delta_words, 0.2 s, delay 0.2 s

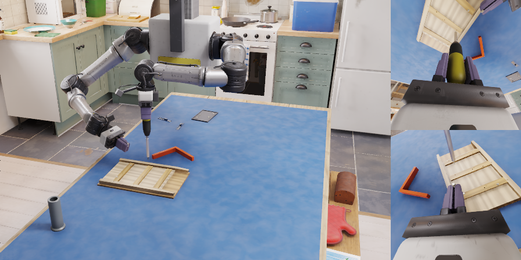R -290 783 1580, 79 35 -51, -54 0 -84, 2. L -189 612 1516, -2 100 0, -9 0 100, 32. Base. Camera 877, 0 41 91, 100 0 0

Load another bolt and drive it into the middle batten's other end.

R right 0 close 2 L right 3 down 18 away 4 tipaway 0 close 32
